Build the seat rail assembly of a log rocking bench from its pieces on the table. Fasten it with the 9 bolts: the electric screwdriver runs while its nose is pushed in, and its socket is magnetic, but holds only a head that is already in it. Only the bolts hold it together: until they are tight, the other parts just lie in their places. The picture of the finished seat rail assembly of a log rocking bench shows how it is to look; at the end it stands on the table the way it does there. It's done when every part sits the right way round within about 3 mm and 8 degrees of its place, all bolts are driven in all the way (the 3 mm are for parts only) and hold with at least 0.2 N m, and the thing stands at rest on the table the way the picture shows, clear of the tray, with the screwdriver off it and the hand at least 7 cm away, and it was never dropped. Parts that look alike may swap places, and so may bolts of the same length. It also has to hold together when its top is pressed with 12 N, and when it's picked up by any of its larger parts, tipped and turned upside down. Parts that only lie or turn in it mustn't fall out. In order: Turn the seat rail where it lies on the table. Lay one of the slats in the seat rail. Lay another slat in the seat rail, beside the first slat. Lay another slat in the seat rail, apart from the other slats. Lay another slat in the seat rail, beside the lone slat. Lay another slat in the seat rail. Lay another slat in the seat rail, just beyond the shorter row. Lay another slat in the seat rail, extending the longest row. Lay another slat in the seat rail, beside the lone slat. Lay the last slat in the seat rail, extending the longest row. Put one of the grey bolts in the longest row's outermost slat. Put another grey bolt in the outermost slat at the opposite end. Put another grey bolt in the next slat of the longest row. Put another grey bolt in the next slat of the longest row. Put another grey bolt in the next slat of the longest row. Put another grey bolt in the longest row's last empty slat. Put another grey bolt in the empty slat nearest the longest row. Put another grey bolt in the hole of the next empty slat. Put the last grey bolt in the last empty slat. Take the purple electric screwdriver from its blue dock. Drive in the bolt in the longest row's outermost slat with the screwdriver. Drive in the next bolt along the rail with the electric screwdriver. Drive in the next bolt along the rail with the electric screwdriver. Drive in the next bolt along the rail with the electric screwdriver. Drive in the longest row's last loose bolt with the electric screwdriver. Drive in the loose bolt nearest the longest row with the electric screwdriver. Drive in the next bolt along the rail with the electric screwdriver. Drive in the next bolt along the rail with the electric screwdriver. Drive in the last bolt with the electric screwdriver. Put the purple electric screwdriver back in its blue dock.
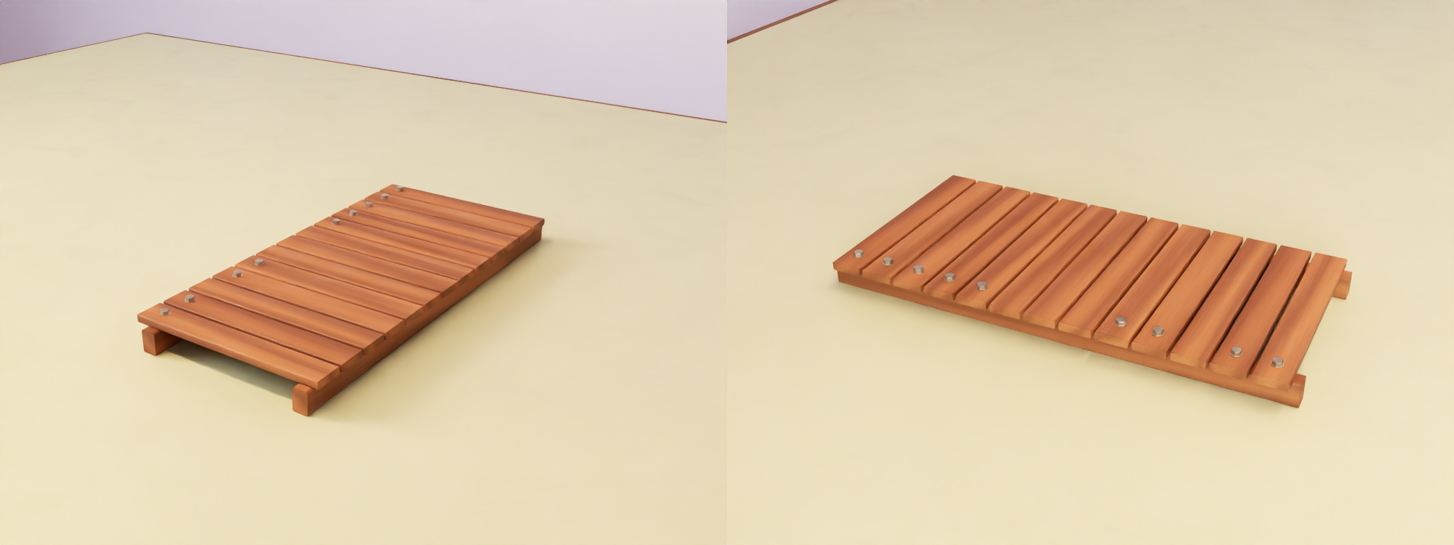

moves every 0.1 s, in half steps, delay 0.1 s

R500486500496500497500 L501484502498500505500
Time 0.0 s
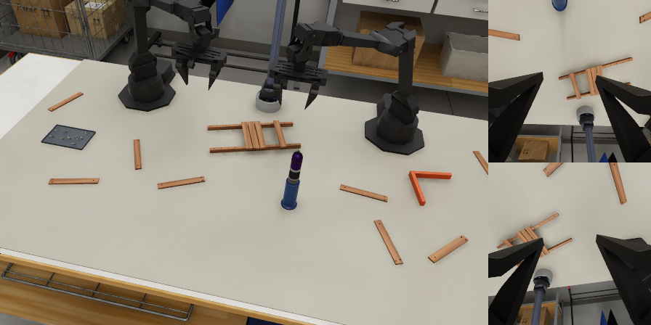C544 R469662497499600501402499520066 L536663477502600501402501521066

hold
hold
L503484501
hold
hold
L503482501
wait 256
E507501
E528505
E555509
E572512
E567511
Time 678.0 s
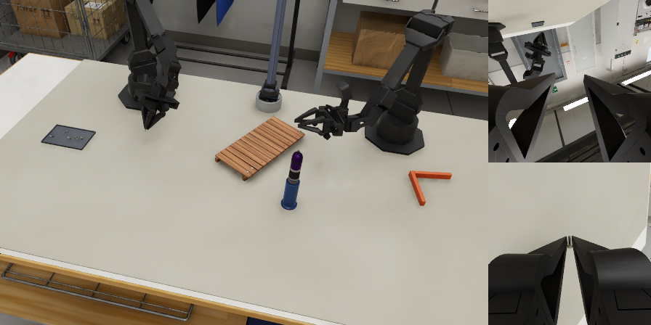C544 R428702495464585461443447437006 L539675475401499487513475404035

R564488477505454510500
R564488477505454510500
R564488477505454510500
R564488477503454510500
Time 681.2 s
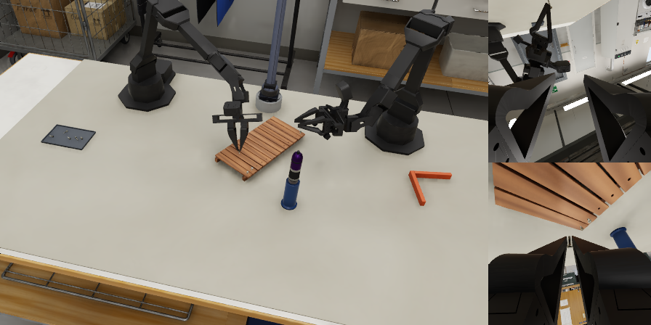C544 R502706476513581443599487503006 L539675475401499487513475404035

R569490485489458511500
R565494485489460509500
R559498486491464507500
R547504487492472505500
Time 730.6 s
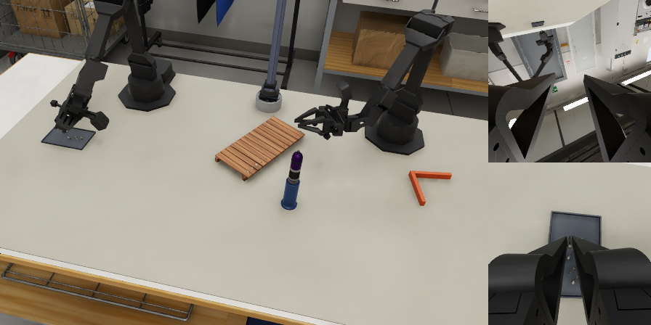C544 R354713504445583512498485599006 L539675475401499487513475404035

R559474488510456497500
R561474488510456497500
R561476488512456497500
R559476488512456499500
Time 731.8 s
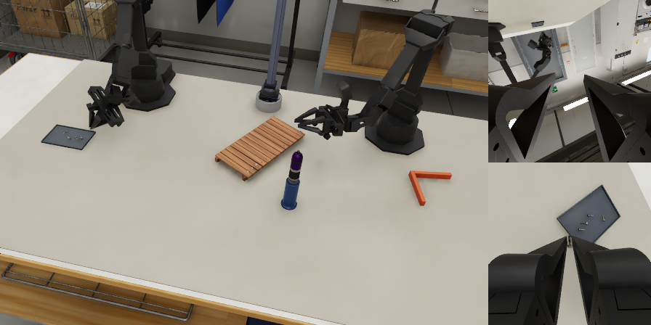C544 R383707500447585491431463562006 L539675475401499487513475404035

R559478490510456503500
R559478490508456503500
R561476486508454503500
R561476484508454503500
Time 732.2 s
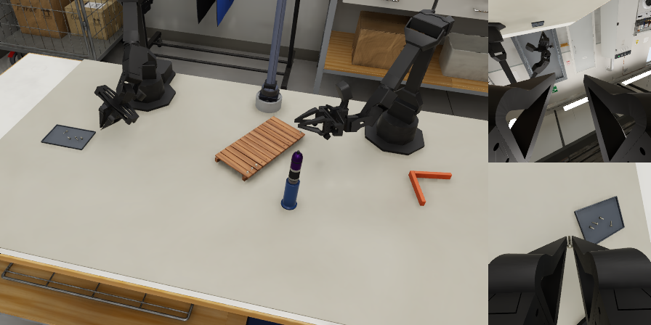C544 R392705498449585485418458539006 L539675475401499487513475404035

R560476482508456503500
R562474481506456503500
R563472483506456503500
R563474485506454503500
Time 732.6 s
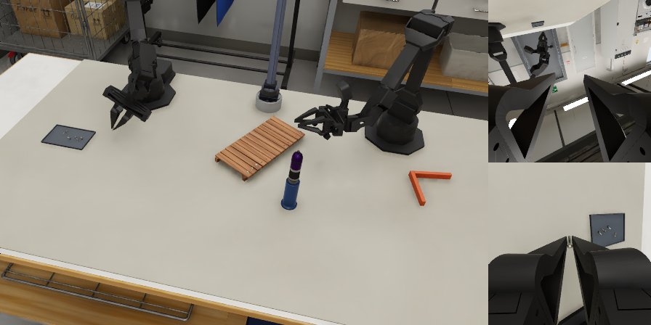C544 R402704497452585479412453513006 L539675475401499487513475404035

R563476487506454503500
R561478488509456505500
R563482485509456505500
R563484483509456505500
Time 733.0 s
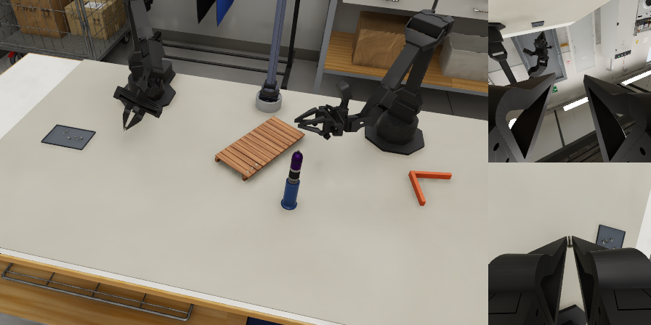C544 R411703496455585474414451486006 L539675475401499487513475404035

R565488483509454505500
R565490483509454507500
R565488483507454507500
R565488483507454505500
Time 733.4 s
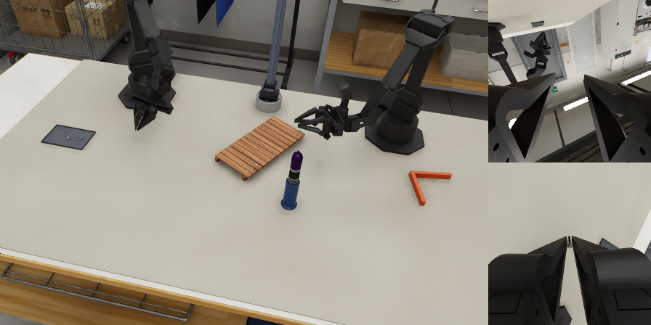C544 R421703495459586469423449461006 L539675475401499487513475404035

R562486481507454505500
R562486481507454507500
R565486483505454508500
R567488485505454508500
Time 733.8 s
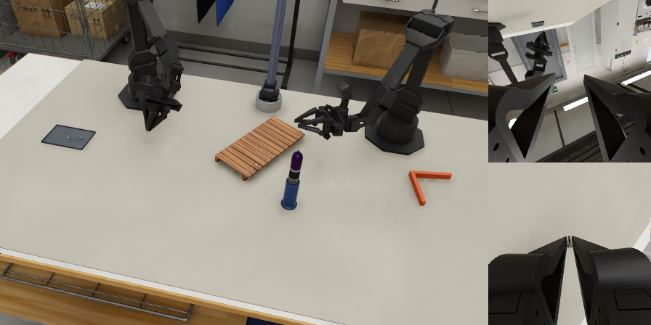C544 R430702493463586464439448440006 L539675475401499487513475404035

R567490483505452508500
R566490481505452510500
R566488481503454510500
R567486483503454510500
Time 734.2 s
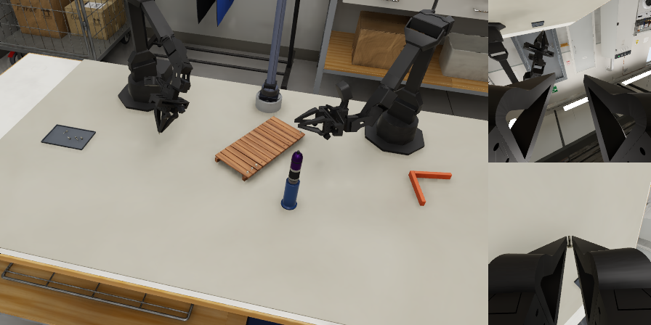C544 R439702492468586459461449424006 L539675475401499487513475404035

R565486483503454510500
R563488483503454510500
R562490481503454510500
R564490481501454510500
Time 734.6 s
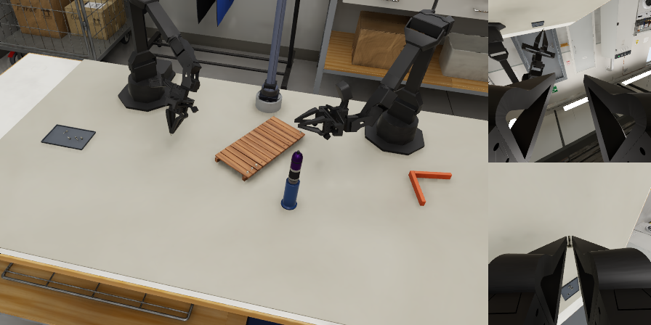C544 R448701490474585455486451414006 L539675475401499487513475404035

R566490481501454510500
R569490483501454510500
R569492485501454510500
R571492485499454510500
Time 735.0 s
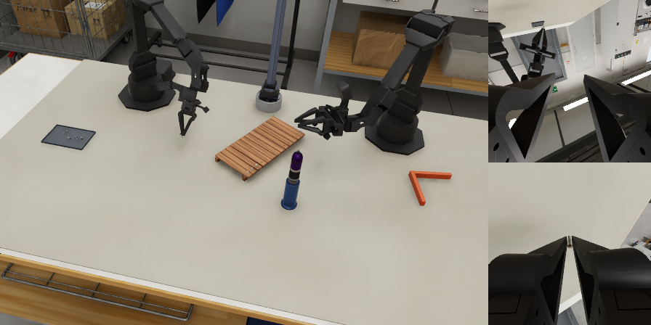C544 R458702488479585452512453412006 L539675475401499487513475404035

R571492485499454510500
R571490485499454512500
R569490485499454512500
R567492485497454512500
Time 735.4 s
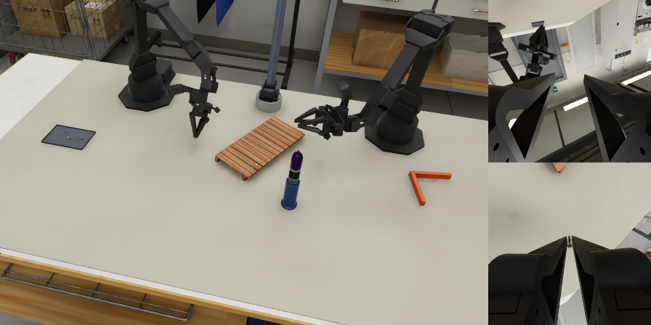C544 R468702487485585449539457418006 L539675475401499487513475404035

R567492485497454510500
R567490485497454510500
R569490485497454510500
R569490487497456510500
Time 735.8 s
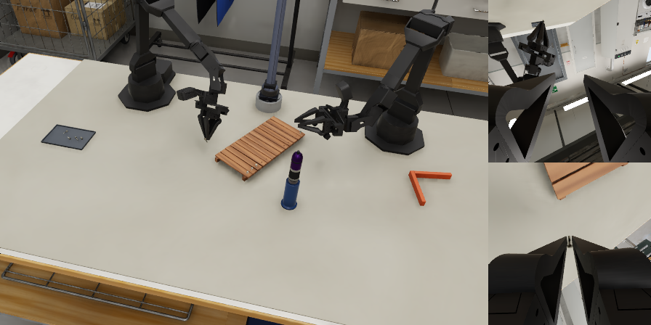C544 R477703485492584446562462431006 L539675475401499487513475404035

R569492489497456510500
R569492489495456511500
R569492487495456511500
R569494485495456511500
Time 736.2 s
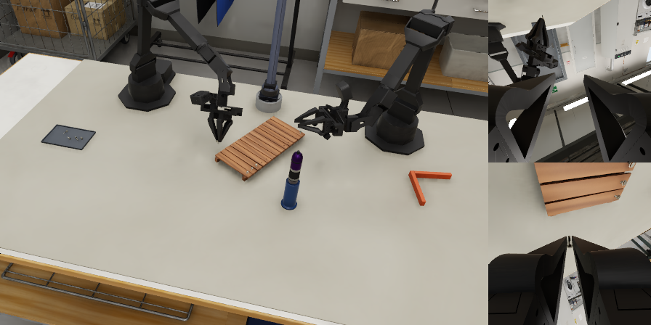C544 R486704484498583445580468449006 L539675475401499487513475404035

R571492483495454511500
R569494485493454511500
R569492485493456511500
R569490487493456511500
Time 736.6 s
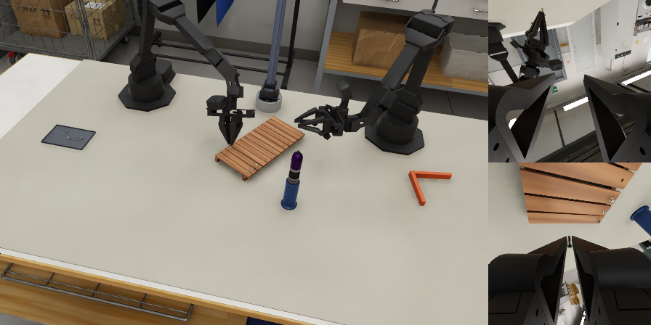C544 R495705482505583444593475473006 L539675475401499487513475404035

R569488489491456511500
R571488489491456511500
R571488491491456511500
R571488491491456511500
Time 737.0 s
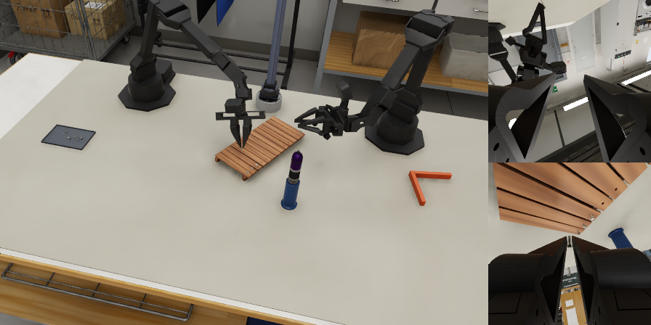C544 R505706480512582444599484498006 L539675475401499487513475404035

R569488489489456511500
R567490487489456509500
R563496487489460507500
R555498490490466505500
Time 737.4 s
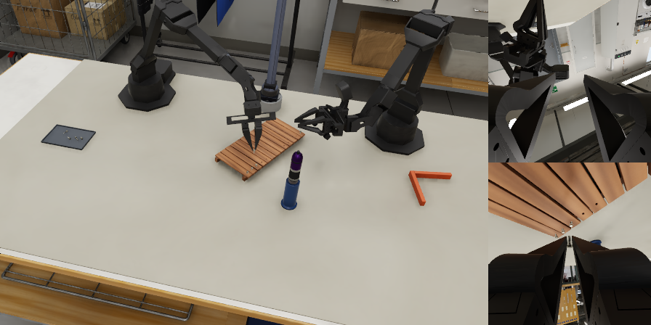C544 R514707479519581444597494523006 L539675475401499487513475404035

R542494494
hold
R518484496
hold
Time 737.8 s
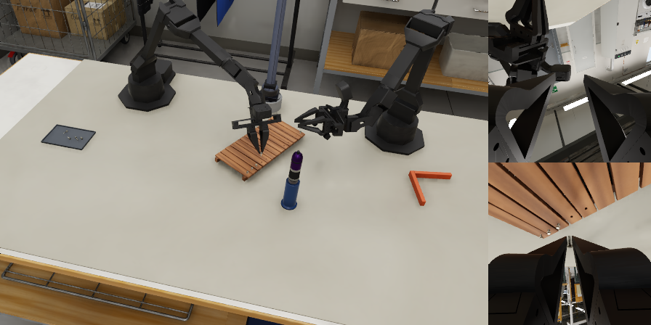C544 R518709478522580444595496531006 L539675475401499487513475404035

R512482497498498496500
R512484497
R516492496496494498500
R518500496494490501500
R516508496496490500500
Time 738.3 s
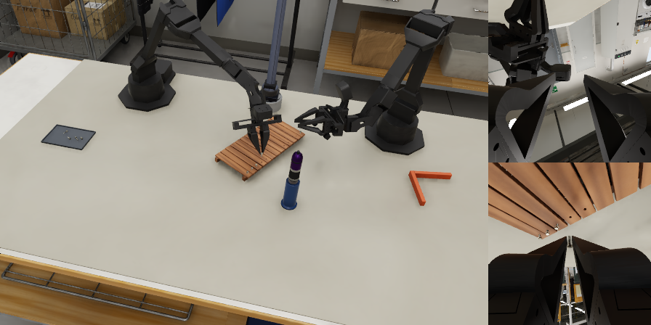C544 R518710478522580444594497533006 L539675475401499487513475404035

R512508499
R508502499
R504496500498498498500
R504494500
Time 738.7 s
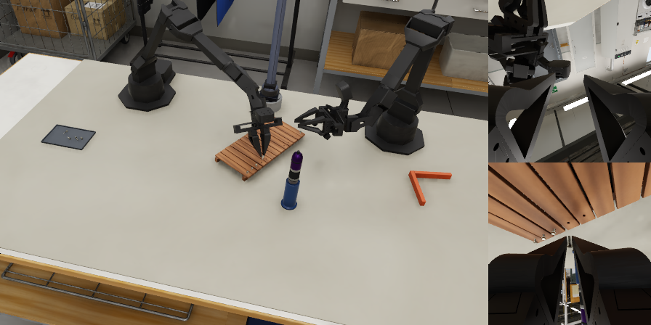C544 R519712478523580445593498536006 L539675475401499487513475404035

hold
hold
hold
hold
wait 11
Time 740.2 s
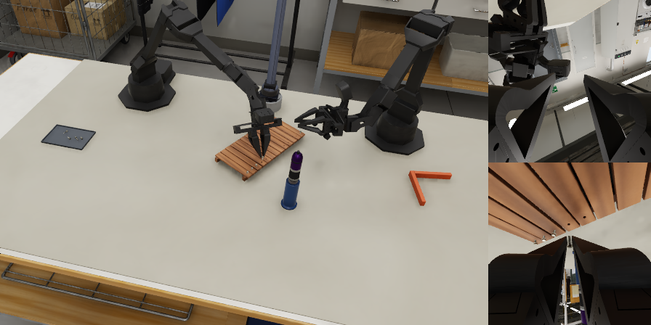C544 R519713478523580445593498536006 L539675475401499487513475404035

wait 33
R504488502
R504490502
R502496504
R503500506
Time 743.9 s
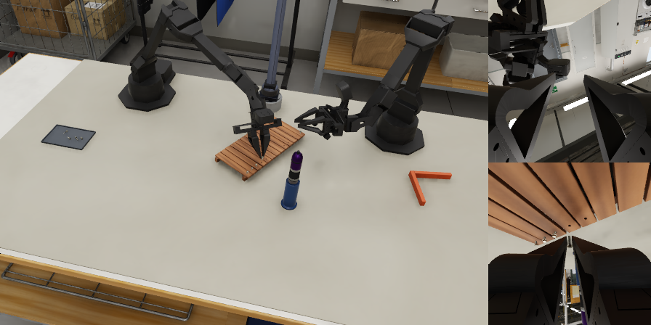C544 R519713478522580445594498535006 L539675475401499487513475404035

R505502506
R507502505
R506504503
R506506503
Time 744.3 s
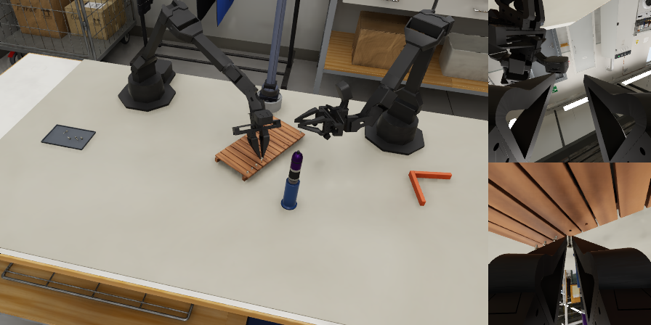C544 R518715479523580445594498535006 L539675475401499487513475404035

R506504501
R506500501
hold
hold
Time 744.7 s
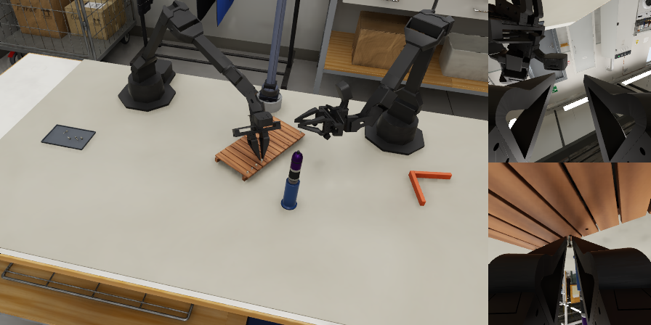C544 R518716479523580444593498536006 L539675475401499487513475404035

hold
hold
hold
hold
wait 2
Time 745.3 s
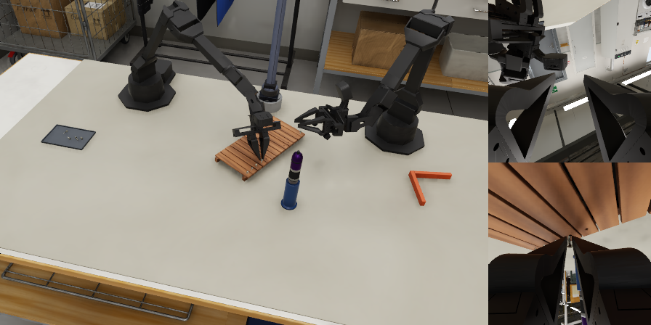C544 R518716479523580444593498536006 L539675475401499487513475404035

hold
hold
hold
hold
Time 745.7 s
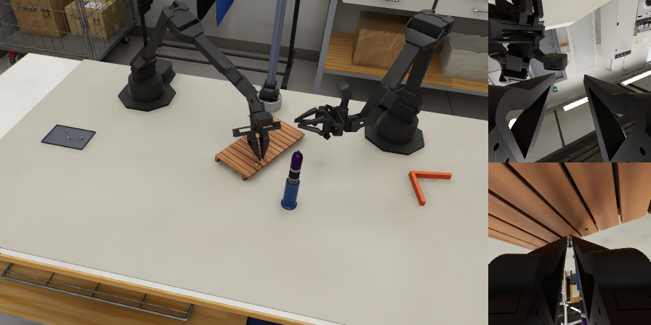C544 R518716479523580444593498536006 L539675475401499487513475404035

hold
hold
hold
hold
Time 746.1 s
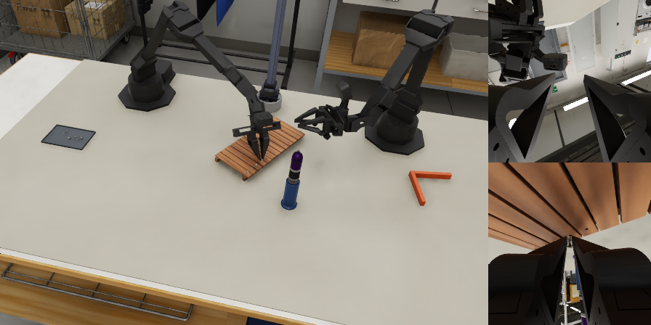C544 R518716479523580444593498536006 L539675475401499487513475404035

hold
hold
hold
hold
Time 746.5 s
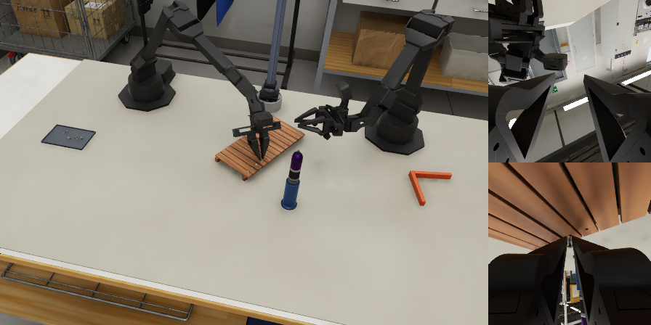C544 R518716479523580444593498536006 L539675475401499487513475404035

hold
hold
hold
hold
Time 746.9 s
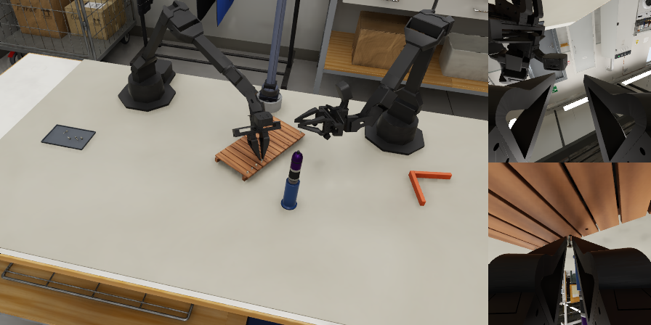C544 R518716479523580444593498536006 L539675475401499487513475404035

hold
hold
hold
hold
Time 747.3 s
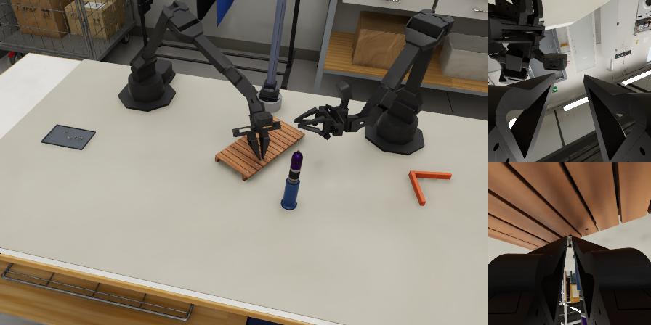C544 R518716479523580444593498536006 L539675475401499487513475404035

hold
hold
hold
hold
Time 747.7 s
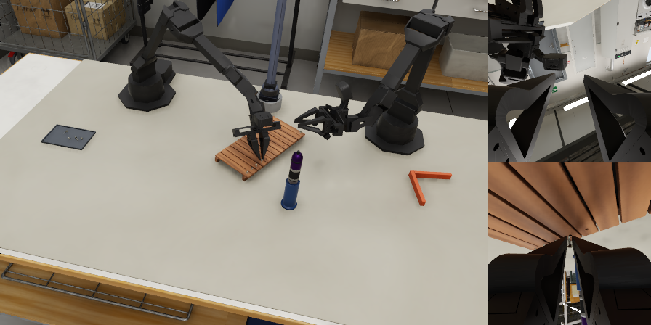C544 R518716479523580444593498536006 L539675475401499487513475404035

hold
hold
hold
hold
hold
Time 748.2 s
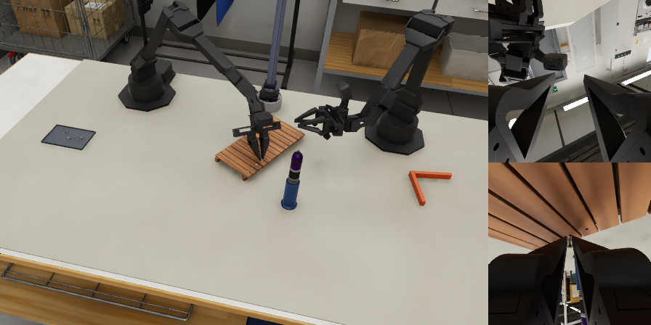C544 R518716479523580444593498536006 L539675475401499487513475404035

hold
hold
hold
hold
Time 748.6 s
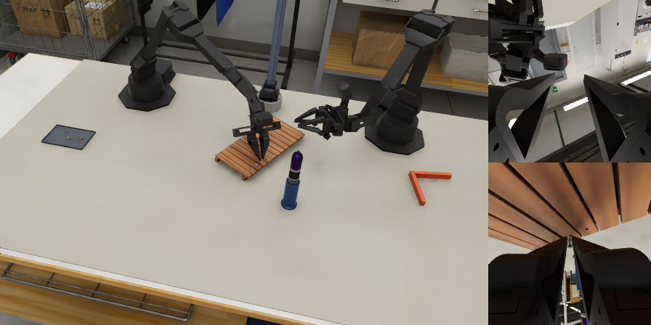C544 R518716479523580444593498536006 L539675475401499487513475404035

hold
hold
hold
hold
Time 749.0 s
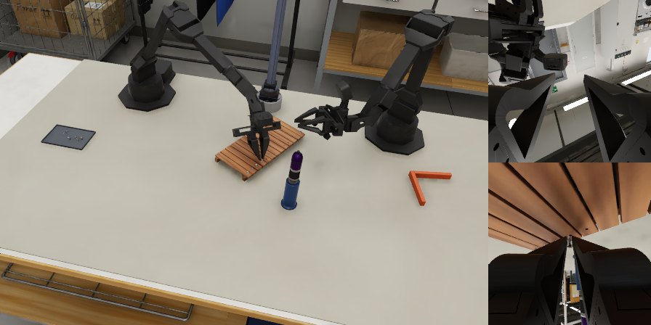C544 R518716479523580444593498536006 L539675475401499487513475404035

hold
hold
hold
hold
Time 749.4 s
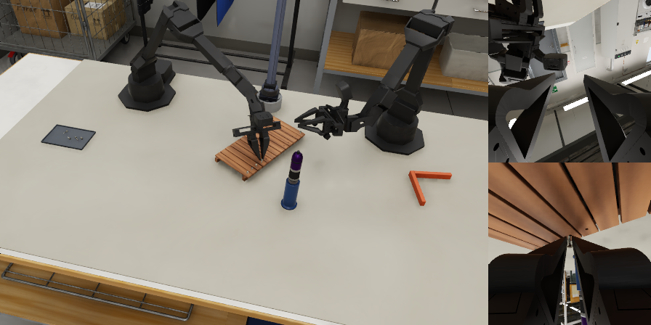C544 R518716479523580444593498536006 L539675475401499487513475404035

R506486499
R508466497497500494500
R510452495495500492500
R511446493
R513442493
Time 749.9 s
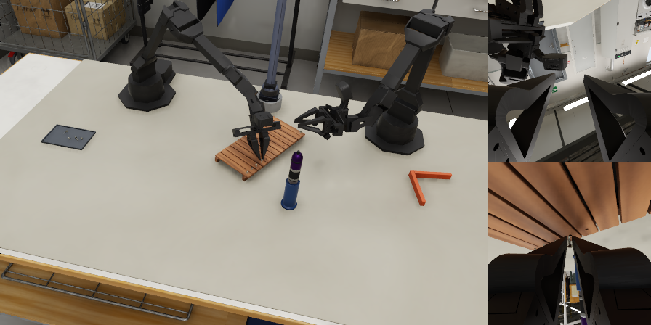C544 R518716479523580444593498536006 L539675475401499487513475404035

hold
R514444495
R514450497
R512460499495500494500
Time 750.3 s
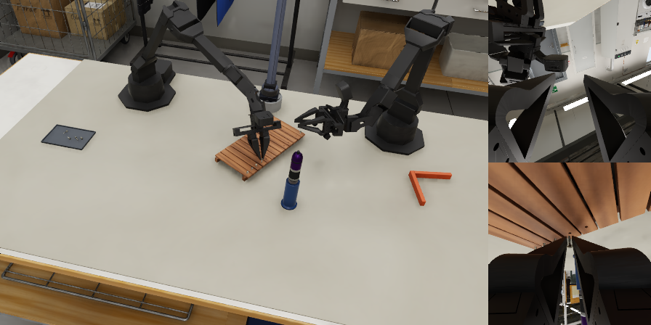C544 R518715479522580445593499536006 L539675475401499487513475404035

R508480503498500496500
R507492505498500498500
R506498503
R504500502
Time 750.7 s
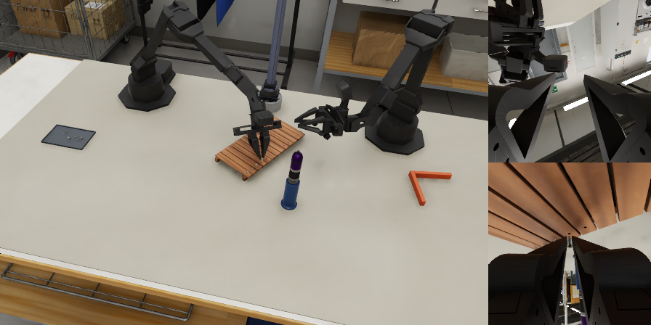C544 R519716480522580444594499535006 L539675475401499487513475404035

R504502500
R504498500
hold
hold
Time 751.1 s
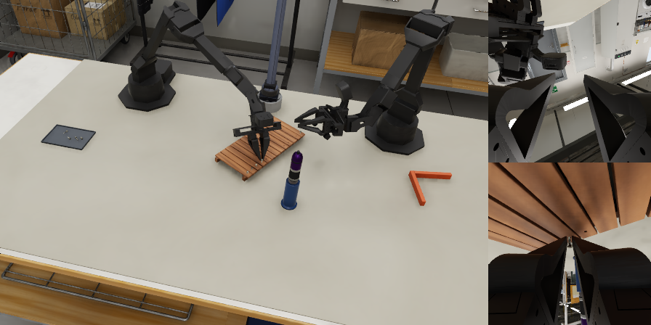C544 R519717480522580444594499535006 L539675475401499487513475404035

hold
hold
hold
hold
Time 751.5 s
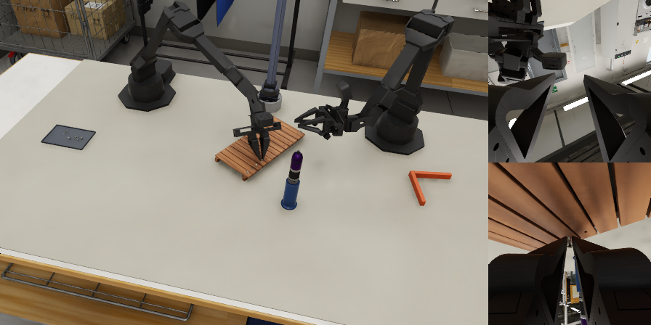C544 R519717480522580444594499535006 L539675475401499487513475404035

hold
hold
hold
hold
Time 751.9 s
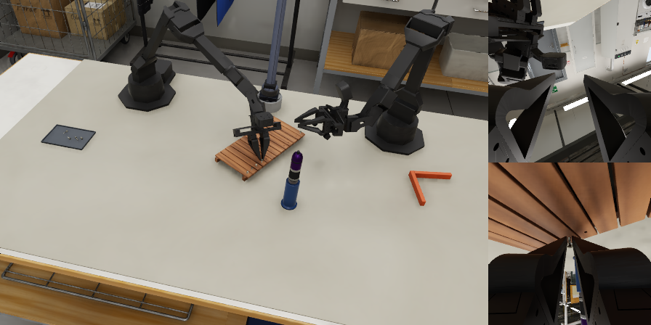C544 R519717480522580444594499535006 L539675475401499487513475404035

hold
hold
hold
hold
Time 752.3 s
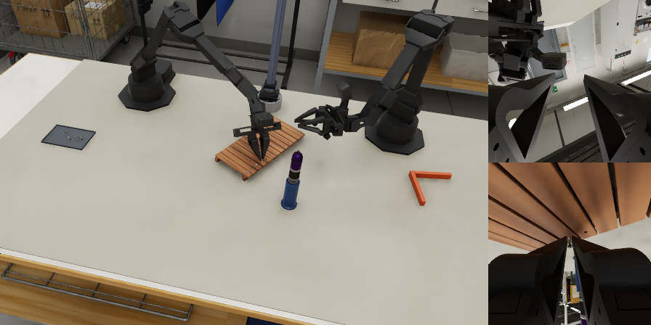C544 R519717480522580444594499535006 L539675475401499487513475404035

hold
hold
hold
hold
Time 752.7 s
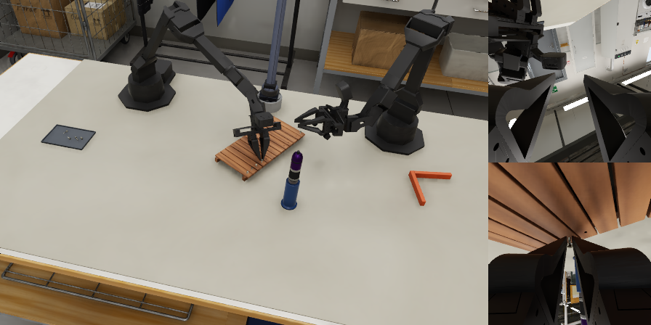C544 R519717480522580444594499535006 L539675475401499487513475404035

hold
hold
hold
hold
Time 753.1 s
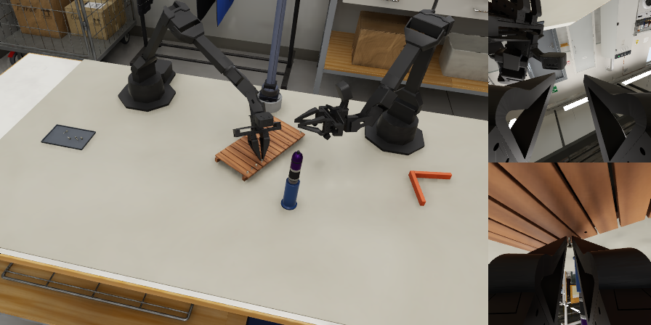C544 R519717480522580444594499535006 L539675475401499487513475404035

hold
hold
hold
hold
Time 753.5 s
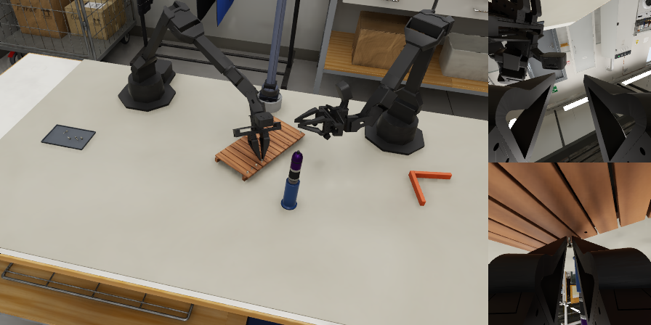C544 R519717480522580444594499535006 L539675475401499487513475404035

hold
hold
hold
hold
